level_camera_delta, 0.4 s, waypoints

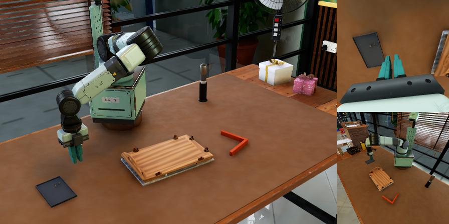R -347 769 1177, -1 100 2, 80 0 60, 11. Camera 875, -1 45 89, 100 2 0

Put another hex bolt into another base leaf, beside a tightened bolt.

R420548453498544499500
